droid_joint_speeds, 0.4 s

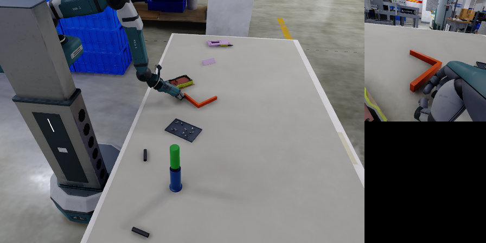R joints 84 70 105 -45 46, 155 -564 767, 47 -30 -83, -49 -87 4, 3, tips 17 34 107, 18 60 108, 7 44 74. Torso joints 710. Base. Camera -928 -728 1551, 74 10 -66, 13 -99 0

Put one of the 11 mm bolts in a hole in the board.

[0.00, 0.02, -0.02, 0.00, 0.02, 0.98, 0.000, 0.000, 0.000, 0.000, 0.000, 0.000, 0.000, 0.000, 0.000, 0.000, 0.000, 0.000, 0.000]
